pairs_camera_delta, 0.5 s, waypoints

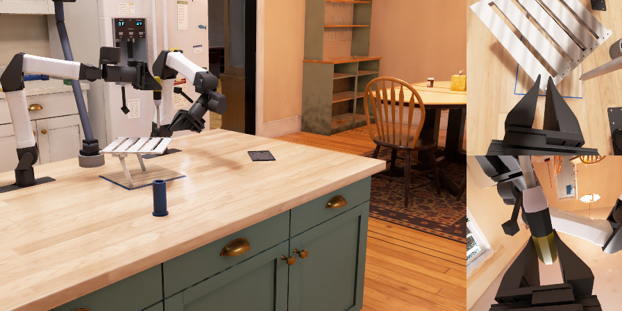R -278 -249 1877, 89 -4 46, -46 -23 86, 27. L -229 -100 1878, -57 78 -25, -60 -19 78, 12. Camera 548, 0 -97 -25

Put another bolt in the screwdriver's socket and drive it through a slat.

R: position x=+2 y=+14 z=-21 rotation rx=-0.8 ry=+10.0 rz=+2.7 grip=-10 | L: position x=-6 y=+31 z=-28 rotation rx=+5.5 ry=+1.7 rz=-6.3 grip=-10
